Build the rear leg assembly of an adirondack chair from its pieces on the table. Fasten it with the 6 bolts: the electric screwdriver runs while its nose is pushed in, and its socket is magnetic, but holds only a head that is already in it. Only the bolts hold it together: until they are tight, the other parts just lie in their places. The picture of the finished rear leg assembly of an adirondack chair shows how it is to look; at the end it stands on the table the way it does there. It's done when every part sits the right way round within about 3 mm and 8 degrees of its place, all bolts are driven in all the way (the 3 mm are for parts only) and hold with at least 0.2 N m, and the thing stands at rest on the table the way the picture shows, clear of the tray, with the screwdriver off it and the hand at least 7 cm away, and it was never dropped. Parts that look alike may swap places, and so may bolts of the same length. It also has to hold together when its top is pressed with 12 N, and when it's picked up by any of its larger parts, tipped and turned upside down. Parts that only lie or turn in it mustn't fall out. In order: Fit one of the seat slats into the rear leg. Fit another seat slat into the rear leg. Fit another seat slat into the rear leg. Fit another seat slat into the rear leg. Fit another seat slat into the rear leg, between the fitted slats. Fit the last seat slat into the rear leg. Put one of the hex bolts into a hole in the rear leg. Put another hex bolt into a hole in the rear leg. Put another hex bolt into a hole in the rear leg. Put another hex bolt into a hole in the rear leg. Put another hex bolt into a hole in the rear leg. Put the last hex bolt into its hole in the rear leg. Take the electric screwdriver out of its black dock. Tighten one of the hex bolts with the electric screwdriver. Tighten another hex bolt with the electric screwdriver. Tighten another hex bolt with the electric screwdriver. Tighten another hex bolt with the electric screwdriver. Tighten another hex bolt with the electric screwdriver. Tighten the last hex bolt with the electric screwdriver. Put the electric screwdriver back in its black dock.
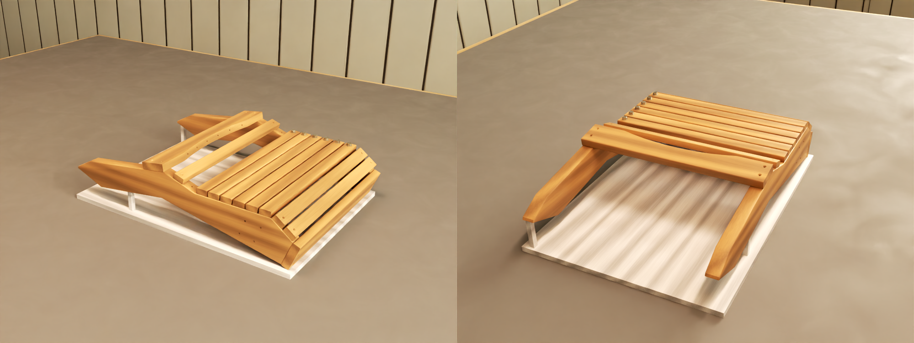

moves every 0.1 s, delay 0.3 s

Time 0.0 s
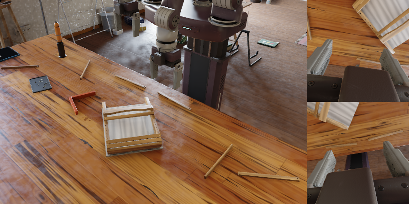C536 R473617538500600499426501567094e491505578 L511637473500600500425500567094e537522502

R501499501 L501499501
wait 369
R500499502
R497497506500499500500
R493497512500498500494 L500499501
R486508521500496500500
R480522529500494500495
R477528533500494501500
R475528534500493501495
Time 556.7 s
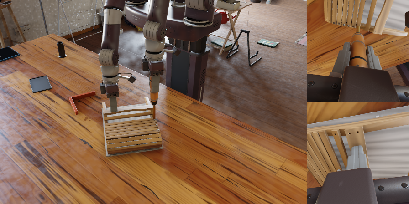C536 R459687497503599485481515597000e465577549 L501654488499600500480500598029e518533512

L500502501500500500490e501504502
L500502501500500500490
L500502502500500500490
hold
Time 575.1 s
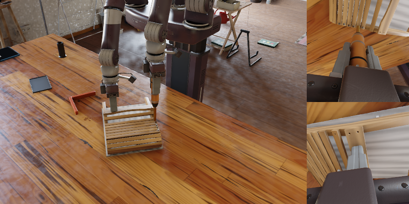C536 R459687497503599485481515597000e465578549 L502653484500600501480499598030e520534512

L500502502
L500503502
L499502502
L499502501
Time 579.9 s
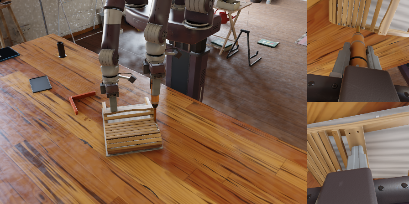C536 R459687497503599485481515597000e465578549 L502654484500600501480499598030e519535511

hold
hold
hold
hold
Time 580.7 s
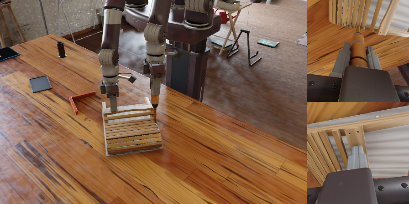C536 R459687497503599485481515597000e465578549 L502654484500600501480499598030e519535511

hold
hold
hold
hold
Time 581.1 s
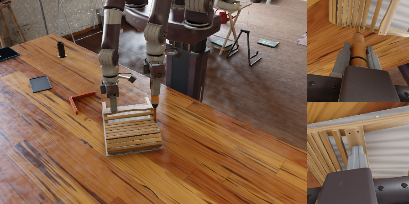C536 R459687497503599485481515597000e465578549 L502654484500600501480499598030e519535511

hold
hold
hold
hold
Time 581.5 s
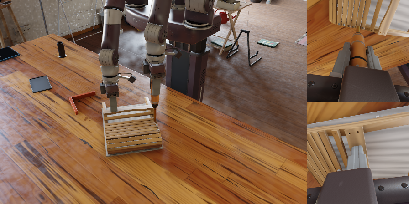C536 R459687497503599485481515597000e465578549 L502654484500600501480499598030e519535511

hold
hold
hold
hold
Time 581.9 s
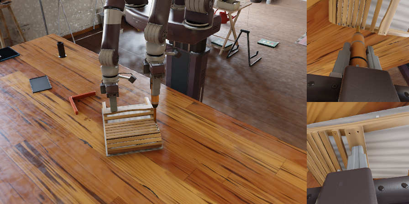C536 R459687497503599485481515597000e465578549 L502654484500600501480499598030e519535511

hold
hold
hold
hold
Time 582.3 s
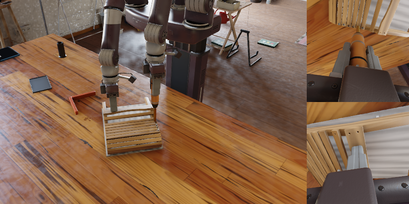C536 R459687497503599485481515597000e465578549 L502654484500600501480499598030e519535511

hold
hold
hold
hold
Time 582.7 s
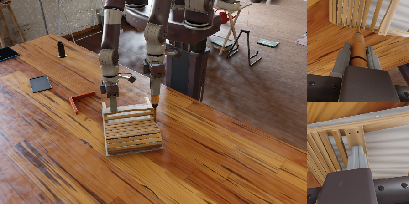C536 R459687497503599485481515597000e465578549 L502654484500600501480499598030e519535511

hold
hold
hold
hold
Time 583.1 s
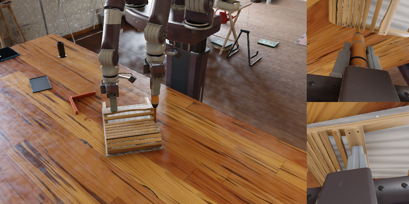C536 R459687497503599485481515597000e465578549 L502654484500600501480499598030e519535511

hold
hold
hold
hold
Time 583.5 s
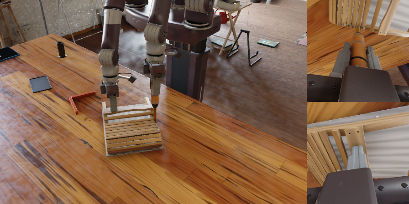C536 R459687497503599485481515597000e465578549 L502654484500600501480499598030e519535511

hold
hold
hold
hold
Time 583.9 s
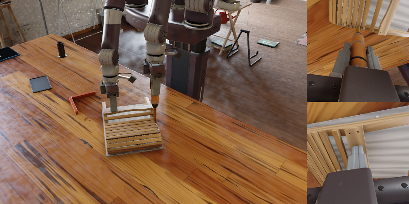C536 R459687497503599485481515597000e465578549 L502654484500600501480499598030e519535511

hold
hold
hold
L500501501
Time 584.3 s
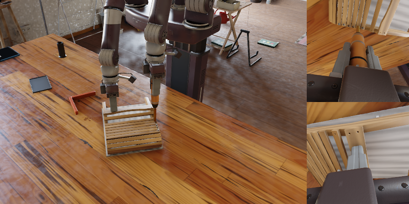C536 R459687497503599485481515597000e465578549 L502654484500600501480499598030e519535511

L500496501
L501491501
L501490499
L502489495499500500500
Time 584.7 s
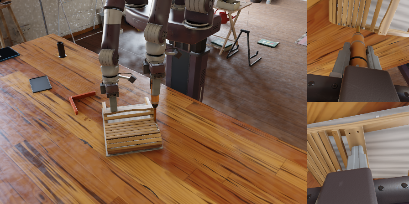C536 R459687497503599485481515597000e465578549 L502654484500600501480499598030e520534512

L502494493
L502498492
L501499495
hold
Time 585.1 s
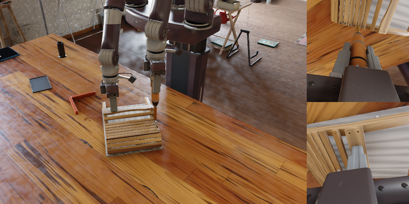C536 R459687497503599485481515597000e465577550 L503650482499600500480500598030e521533512

L500498501
hold
hold
hold
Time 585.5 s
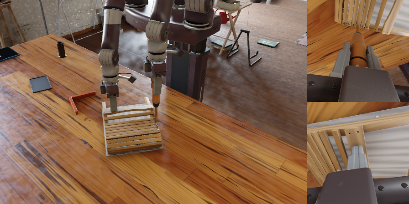C536 R459687497503599485481515597000e465577550 L503650480499600500480500598030e521533512

hold
hold
hold
hold
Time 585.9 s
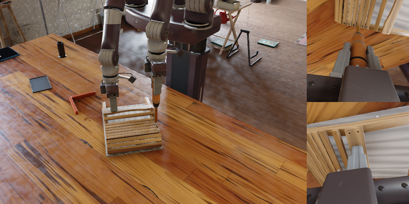C536 R459687497503599485481515597000e465577550 L503650480499600500480500598030e521533512

hold
hold
hold
hold
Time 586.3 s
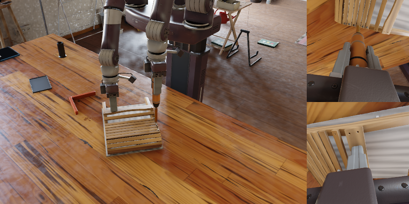C536 R459687497503599485481515597000e465577550 L503650480499600500480500598030e521533512

hold
hold
hold
hold
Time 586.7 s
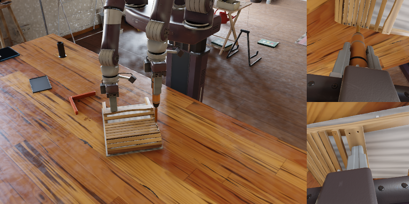C536 R459687497503599485481515597000e465577550 L503650480499600500480500598030e521533512

hold
hold
hold
hold
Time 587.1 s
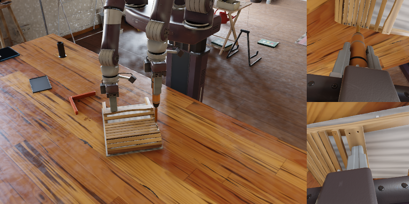C536 R459687497503599485481515597000e465577550 L503650480499600500480500598030e521533511

hold
hold
hold
hold
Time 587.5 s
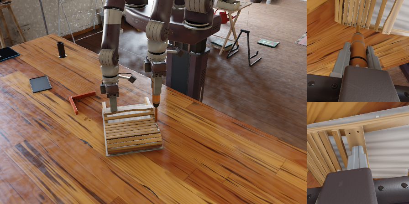C536 R459687497503599485481515597000e465577550 L503650480499600500480500598030e521533511

hold
hold
hold
hold
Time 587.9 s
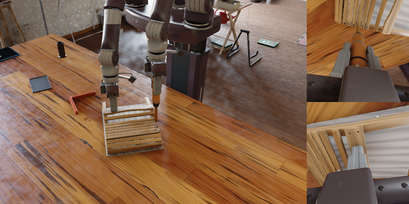C536 R459687497503599485481515597000e465577550 L503650480499600500480500598030e521533511

hold
hold
hold
hold
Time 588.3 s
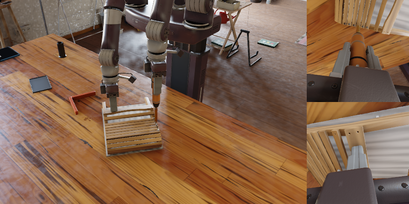C536 R459687497503599485481515597000e465577550 L503650480499600500480500598030e521533511

hold
hold
hold
hold
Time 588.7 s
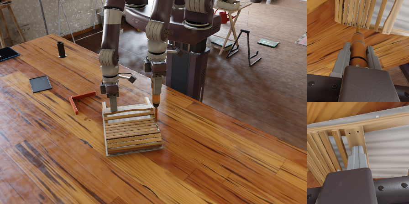C536 R459687497503599485481515597000e465577550 L503650480499600500480500598030e521533511

hold
hold
hold
hold
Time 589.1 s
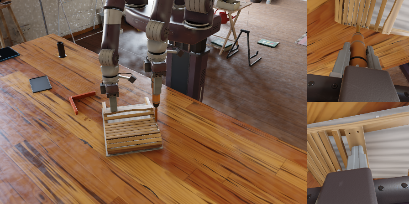C536 R459687497503599485481515597000e465577550 L503650480499600500480500598030e521533511

hold
hold
hold
hold
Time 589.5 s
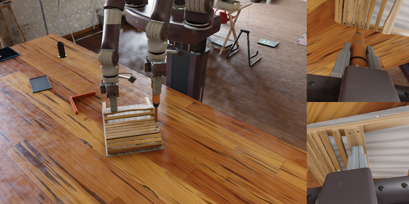C536 R459687497503599485481515597000e465577550 L503650480499600500480500598030e521533511

hold
hold
hold
hold
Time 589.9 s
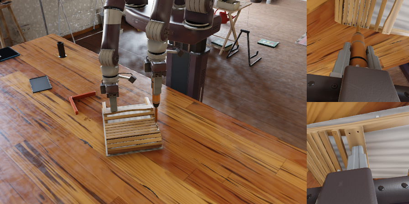C536 R459687497503599485481515597000e465577550 L503650480499600500480500598030e521533511

L500500501
L499502501
L499503501
L500503502
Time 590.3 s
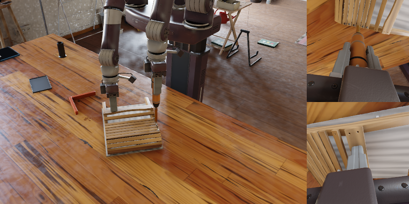C536 R459687497503599485481515597000e465577550 L503650480499600500480500598030e521533511

L500503502
L500503501
hold
hold
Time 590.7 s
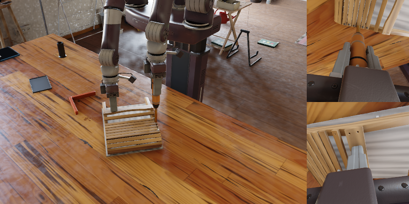C536 R459687497503599485481515597000e465577549 L503652480499600500480500598030e521534511

hold
hold
L500503502
hold
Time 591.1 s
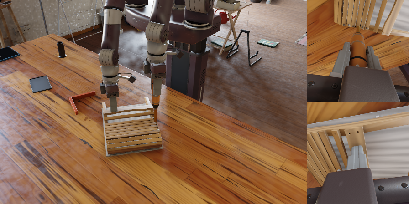C536 R459687497503599485481515597000e465578549 L503652480499600500480500598030e521534511

hold
L500502501
hold
hold
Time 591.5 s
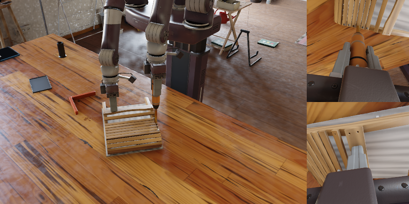C536 R459687497503599485481515597000e465578549 L503652480499600500480500598030e521534511

L501503501
hold
L500502501
hold
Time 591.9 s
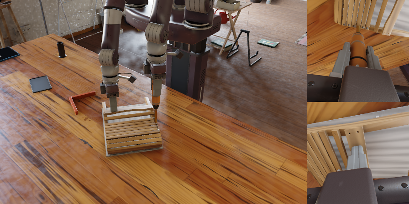C536 R459687497503599485481515597000e465578549 L503652480499600500480500598030e521535510

hold
hold
hold
hold
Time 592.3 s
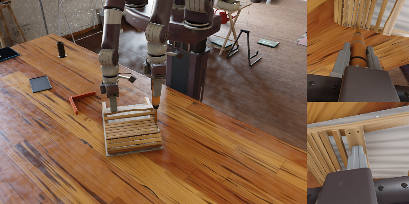C536 R459687497503599485481515597000e465578549 L503653480499600500480500598030e521535510

hold
hold
L501502501
hold
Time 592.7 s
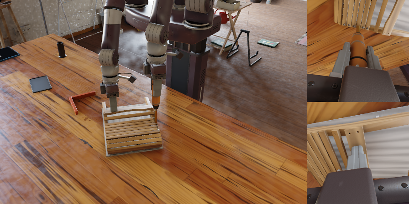C536 R459687497503599485481515597000e465578549 L503653480499600500480500598030e521535510

L501503501
hold
L501502502
hold
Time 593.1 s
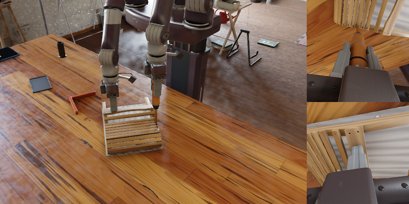C536 R459687497503599485481515597000e465578549 L503653480499600500480500598030e521535510

L500502502
L499503502
hold
L500502501
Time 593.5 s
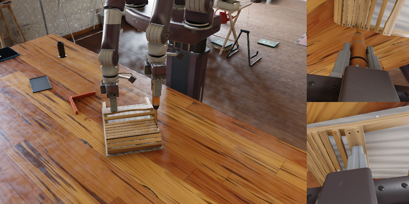C536 R459687497503599485481515597000e465578549 L503653480499600500480500598030e521535510

L500502500
hold
L500503501
hold
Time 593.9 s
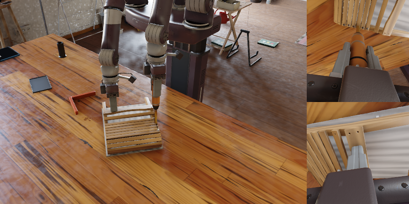C536 R459687497503599485481515597000e465578549 L503653480499600500480500598030e520535510

hold
hold
hold
hold
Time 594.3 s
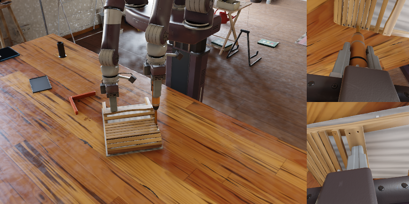C536 R459687497503599485481515597000e465578549 L503653480499600500480500598030e520535510

hold
hold
hold
L501502501
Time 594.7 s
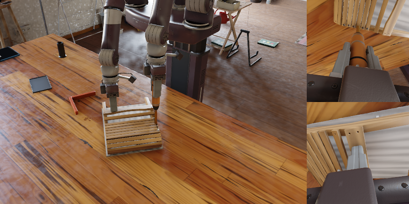C536 R459687497503599485481515597000e465578549 L503653480499600500480500598030e520535510

hold
L500503501
hold
hold
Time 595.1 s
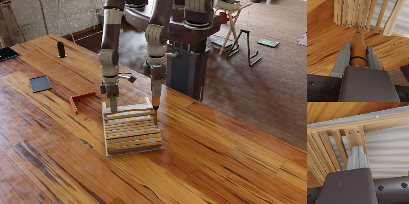C536 R459687497503599485481515597000e465578549 L503654480499600500480500598030e521535510

hold
hold
hold
hold
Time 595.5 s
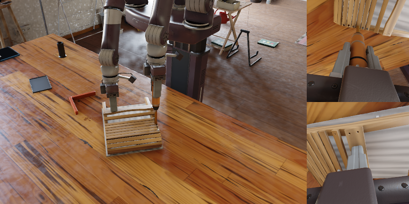C536 R459687497503599485481515597000e465578549 L503654480499600500479500598030e520536510

L501503502
hold
hold
L500502501
